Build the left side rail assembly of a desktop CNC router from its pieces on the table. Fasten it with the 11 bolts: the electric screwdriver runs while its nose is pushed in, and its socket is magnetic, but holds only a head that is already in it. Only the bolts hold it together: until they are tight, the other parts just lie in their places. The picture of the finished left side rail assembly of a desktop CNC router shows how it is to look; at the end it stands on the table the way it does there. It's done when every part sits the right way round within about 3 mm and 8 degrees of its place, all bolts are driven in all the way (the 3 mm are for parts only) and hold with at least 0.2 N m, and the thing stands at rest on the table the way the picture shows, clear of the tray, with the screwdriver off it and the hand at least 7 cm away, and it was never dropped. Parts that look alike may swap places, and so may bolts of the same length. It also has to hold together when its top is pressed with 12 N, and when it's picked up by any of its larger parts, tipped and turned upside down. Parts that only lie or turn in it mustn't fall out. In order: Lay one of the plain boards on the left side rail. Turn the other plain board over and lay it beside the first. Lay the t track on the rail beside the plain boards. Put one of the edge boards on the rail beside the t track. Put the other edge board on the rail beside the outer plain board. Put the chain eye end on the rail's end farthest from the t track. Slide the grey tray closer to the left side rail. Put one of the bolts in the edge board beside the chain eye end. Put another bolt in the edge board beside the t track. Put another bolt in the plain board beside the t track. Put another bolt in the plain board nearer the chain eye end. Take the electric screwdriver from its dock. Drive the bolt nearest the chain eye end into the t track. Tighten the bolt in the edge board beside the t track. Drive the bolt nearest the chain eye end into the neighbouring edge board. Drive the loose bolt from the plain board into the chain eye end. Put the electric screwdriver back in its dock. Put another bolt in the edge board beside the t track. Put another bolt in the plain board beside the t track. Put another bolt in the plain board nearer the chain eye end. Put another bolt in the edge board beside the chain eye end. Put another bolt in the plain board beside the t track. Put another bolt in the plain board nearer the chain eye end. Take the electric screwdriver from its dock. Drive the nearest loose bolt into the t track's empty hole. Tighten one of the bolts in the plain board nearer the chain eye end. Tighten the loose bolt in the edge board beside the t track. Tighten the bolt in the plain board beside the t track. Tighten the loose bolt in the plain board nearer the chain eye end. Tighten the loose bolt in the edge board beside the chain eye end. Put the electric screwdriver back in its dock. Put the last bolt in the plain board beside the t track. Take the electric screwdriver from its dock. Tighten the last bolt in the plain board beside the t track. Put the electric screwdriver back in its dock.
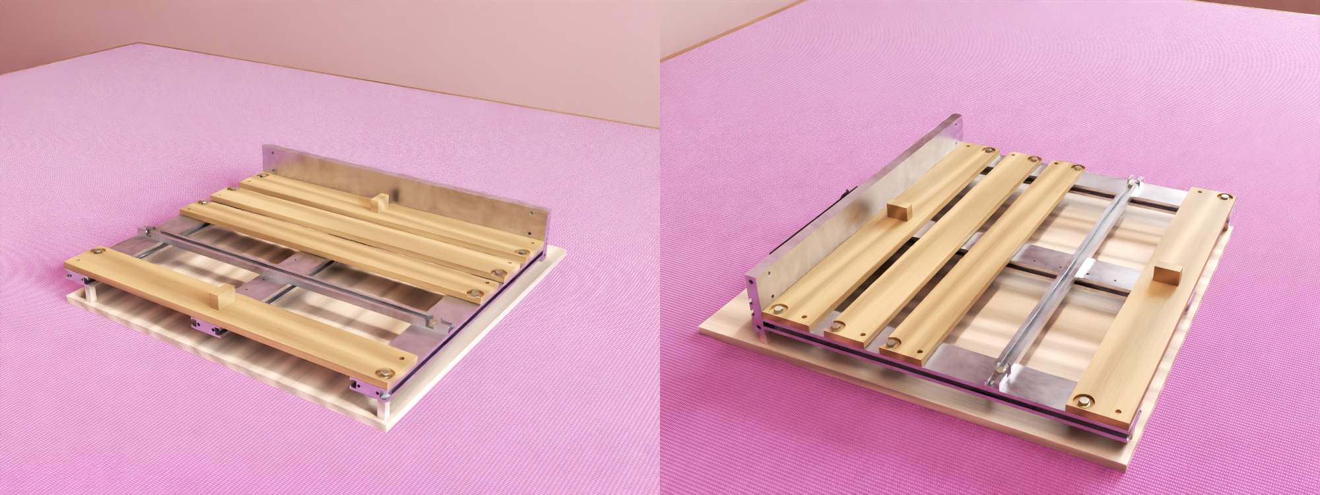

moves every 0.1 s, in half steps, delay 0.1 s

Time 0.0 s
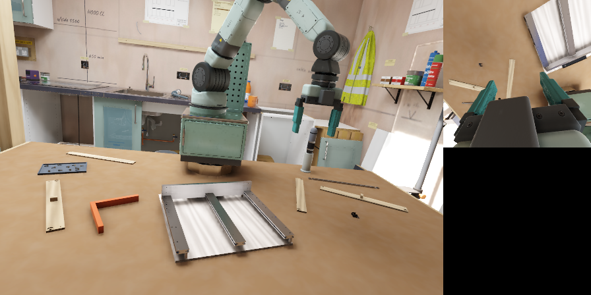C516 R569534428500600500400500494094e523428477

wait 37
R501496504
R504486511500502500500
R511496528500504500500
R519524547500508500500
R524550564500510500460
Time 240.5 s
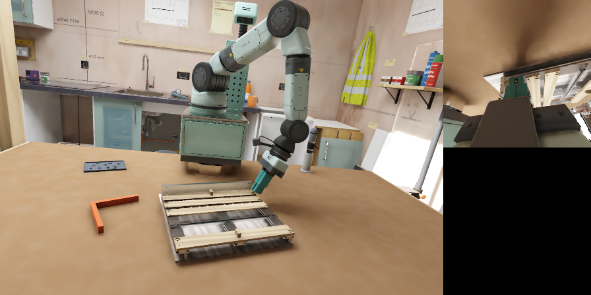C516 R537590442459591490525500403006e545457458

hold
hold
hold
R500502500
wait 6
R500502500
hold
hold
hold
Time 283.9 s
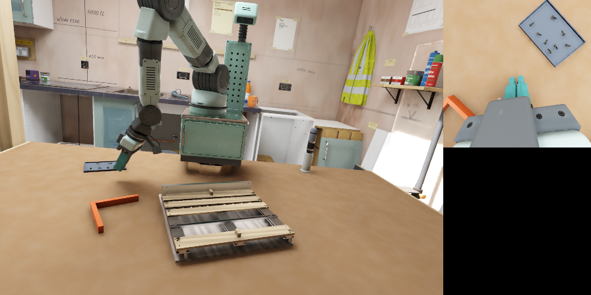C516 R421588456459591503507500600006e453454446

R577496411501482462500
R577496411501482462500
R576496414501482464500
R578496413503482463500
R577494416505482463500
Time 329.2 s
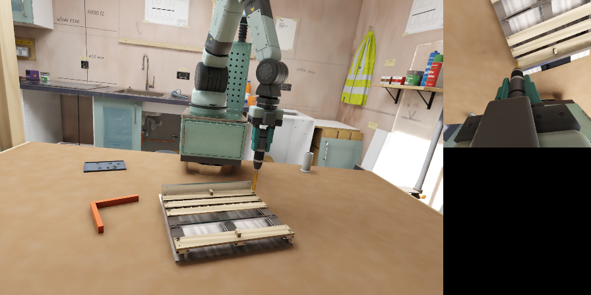C516 R535554441500600500402500482031e505425471

hold
R500500500
R500500500
hold
hold
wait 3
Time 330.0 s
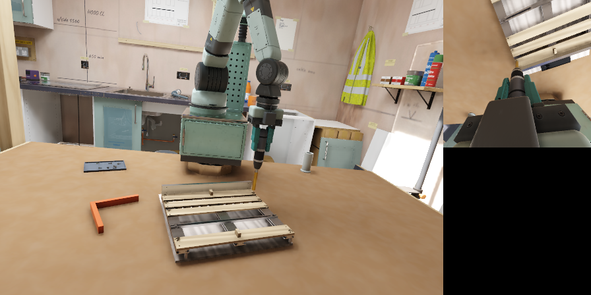C516 R535554441500600500402500482031e505425471

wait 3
Re513498509
hold
hold
R502500501
R504500501
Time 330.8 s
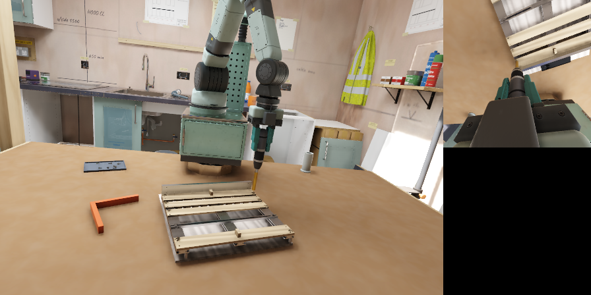C516 R535554441500600500402500482031e507425472

R504498499
R501498496
R499498496
R497498497
R497498497
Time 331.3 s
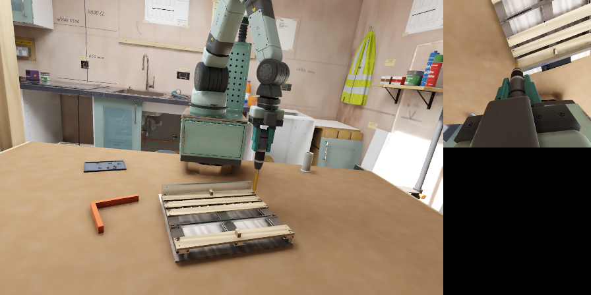C516 R536554441500600500402500482031e507425471

R496500499
R496500501
R497498503
R497498503
R497498503
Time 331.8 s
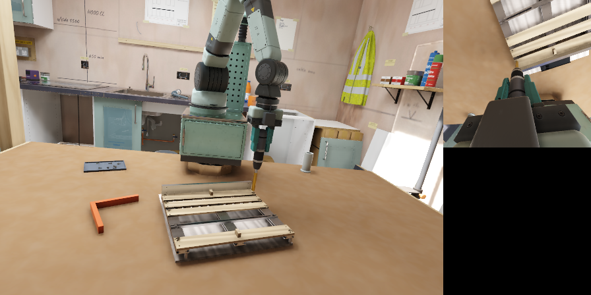C516 R535554441500600500402500482031e507425471

R499498504
R501500504
R501500504
R503498503
R505498503
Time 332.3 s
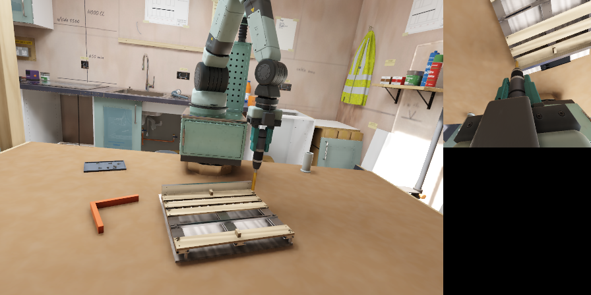C516 R535554442500600500402500482031e507425472

R504498501
R504500499
R504498499
R503498497
hold
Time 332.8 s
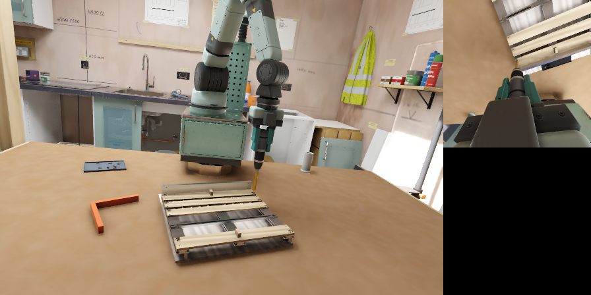C516 R536554442500600500402500482031e507425472

R501500496
hold
R498498501
R497498503
R496498501
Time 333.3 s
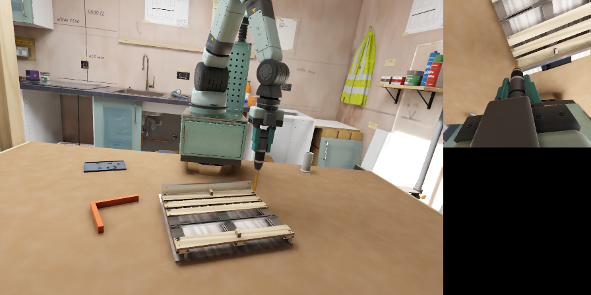C516 R536554441500600500402500482031e507425471

R496500499
R496498499
R496498501
R500498500
R502500499
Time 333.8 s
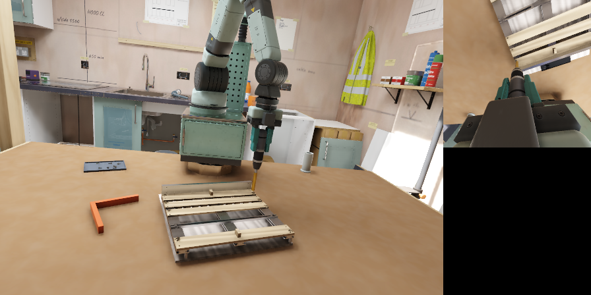C516 R535554441500600500402500482031e507425472

hold
R502498501
hold
R500498500
hold
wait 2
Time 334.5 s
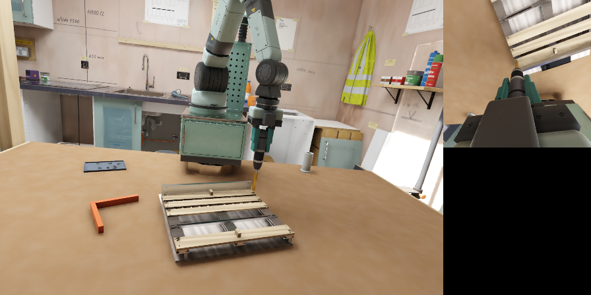C516 R535554441500600500402500482031e507425472

hold
Re524498516
hold
R502494499
R500492500
R500492500
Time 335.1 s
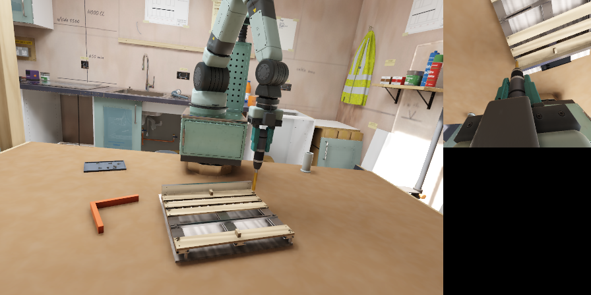C516 R535554441500600500402500482031e510425474

R500492500
R500492500
R500492500
R500492500
R500494500
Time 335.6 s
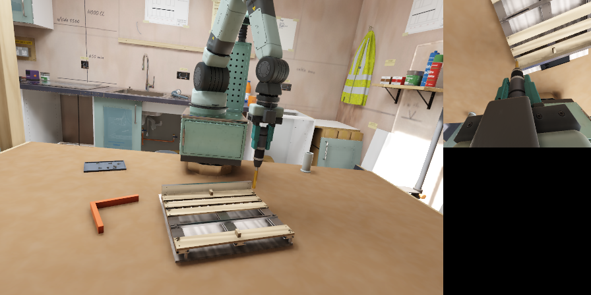C516 R535552441500600500402500482031e509424475

hold
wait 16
R502506499
R501516498
R499514498
R499506498
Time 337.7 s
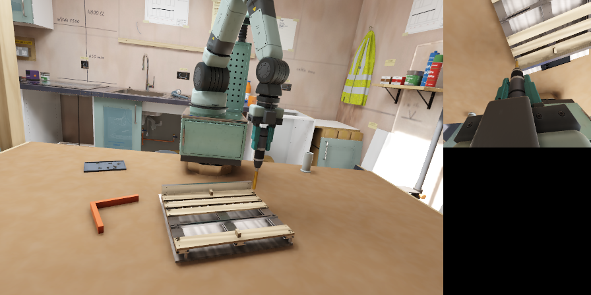C516 R535554441500600500402500482031e510425474

R500500500
hold
hold
hold
R500500500
hold
R500498500
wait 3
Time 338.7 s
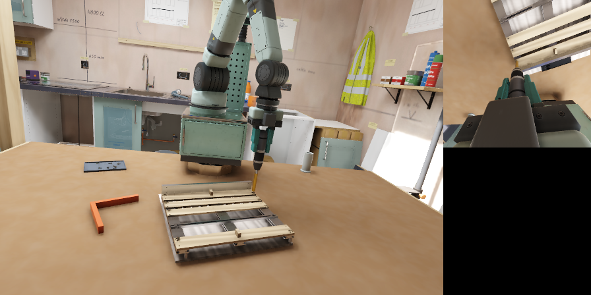C516 R535555441500600500402500482031e510425473

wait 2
Re507500504
hold
R501498502
hold
R503500503
R505500503
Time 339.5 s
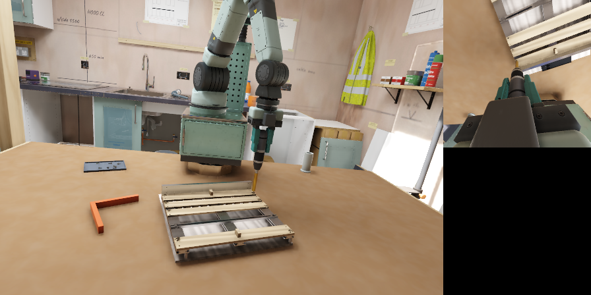C516 R535555441500600500402500482031e511425474

R504498501
R503498497
R501498496
R498498494
R498500494
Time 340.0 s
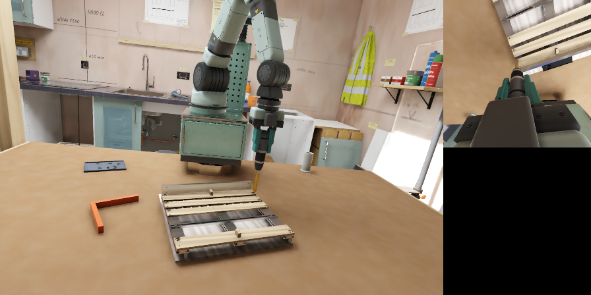C516 R536555441500600500402500482031e512425474

R497500497
hold
R496498499
R496498499
R494498502
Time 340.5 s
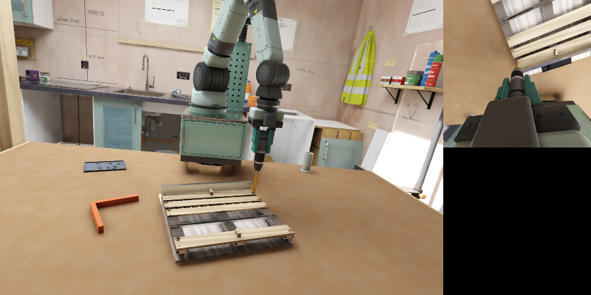C516 R536555440500600500402500482031e511426473

R497498503
R497500505
hold
R499498504
R501498504
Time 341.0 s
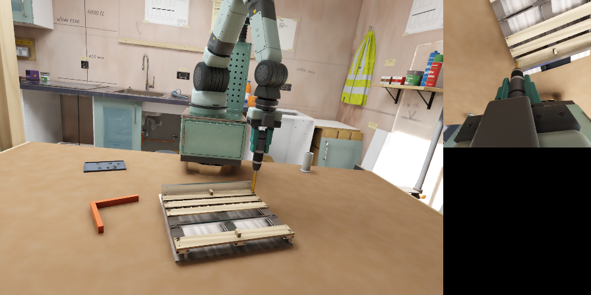C516 R535555441500600500402500482031e511425473

R504498505
R505498503
R504498501
R504500499
R504500499
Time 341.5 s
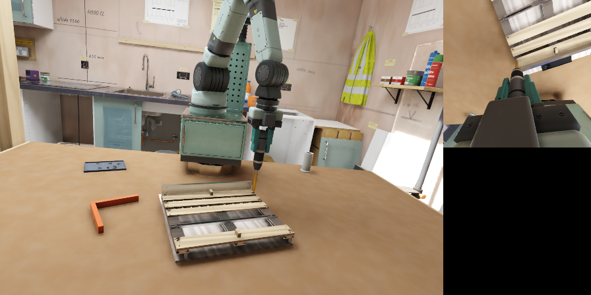C516 R535555442500600500402500482031e511425474

hold
R499498498
R498498499
R497498497
R497500497
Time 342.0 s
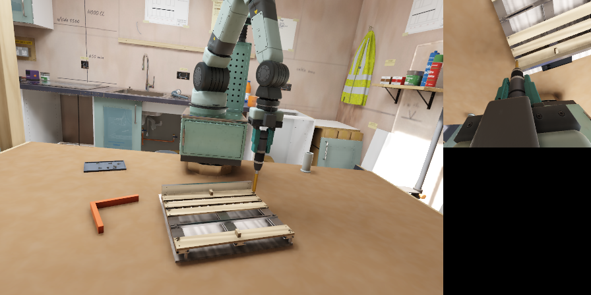C516 R536555442500600500402500482031e511425474

R497500497
hold
R500498500
R502498501
hold
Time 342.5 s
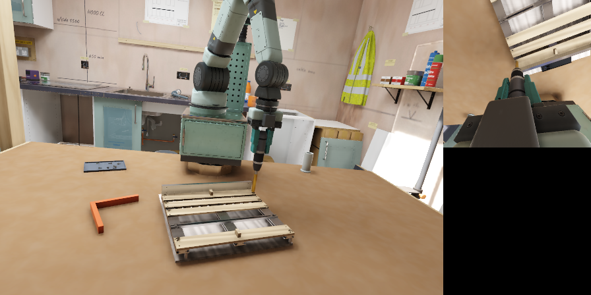C516 R535555441500600500402500482031e511426473

R501498502
hold
hold
R500500500
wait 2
Re508500506
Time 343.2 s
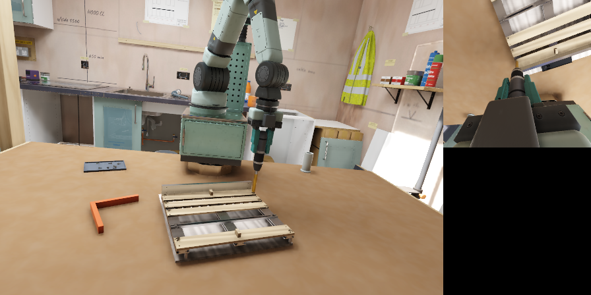C516 R535556441500600500402500482031e511426473

hold
R500496500
R500494500
R500492500
R500492500
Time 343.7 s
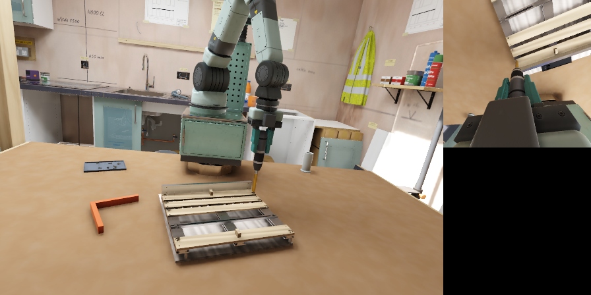C516 R535555441500600500402500482031e512425474

R500492500
R500492500
R500492500
R500492500
hold
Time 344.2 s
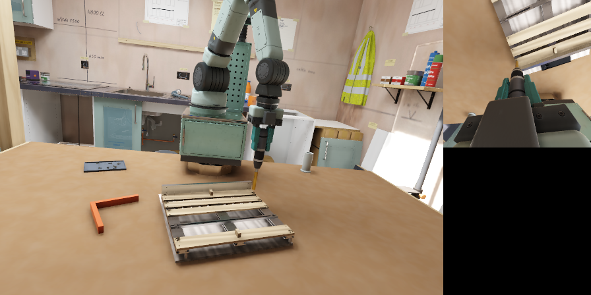C516 R535553441500600500402500482031e512424476

hold
R500498500
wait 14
R499502498
R499508498
hold
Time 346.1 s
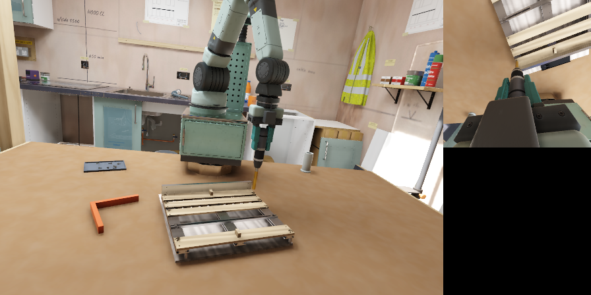C516 R535554441500600500402500482031e511424476

R500496500
hold
R502498499
hold
R500500500
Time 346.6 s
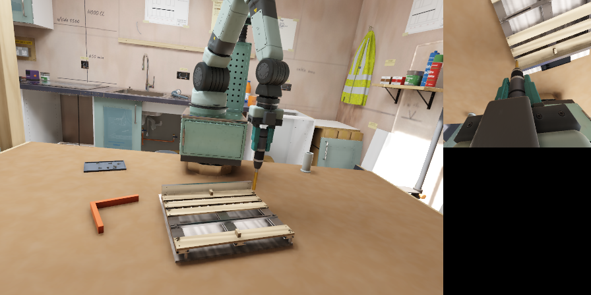C516 R535554441500600500402500482031e512425475

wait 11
R498498501
R497498503
R499500504
R501500504
R503498503
